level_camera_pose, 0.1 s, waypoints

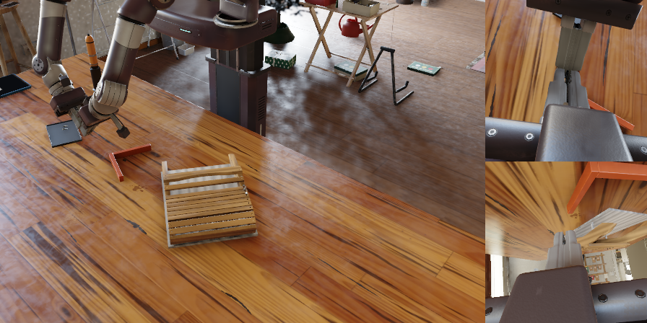R -453 705 1146, 51 71 -48, 68 0 73, 2. L -440 682 1134, -52 71 47, 67 0 74, 6. Base. Camera 825, 0 58 81, 100 0 0
R387676536551571452568500573002 L390671533448571547567500574006 B500500500

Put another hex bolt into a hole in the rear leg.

R387676536551572453568500573016 L390670533448571547567499574000 B500499500
